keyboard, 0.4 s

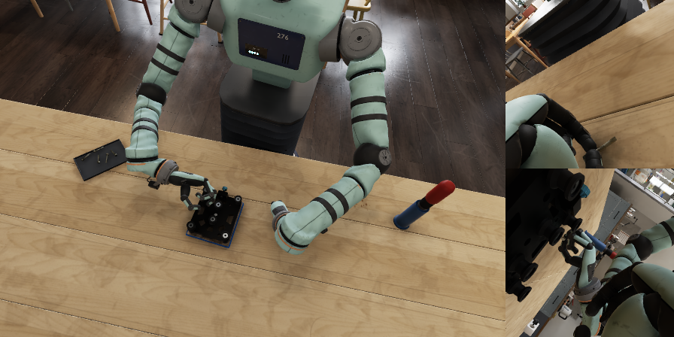R -72 674 312, 43 25 -87, 90 -1 44, 6, tips 15 26 90, 15 52 92, 5 37 62. L 134 782 334, 11 99 5, 36 1 -93, 0, tips 15 -33 89, 16 -45 91, 6 -38 54. Base. Camera 1554, 6 84 54, 100 -7 0

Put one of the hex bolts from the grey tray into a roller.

L> r7
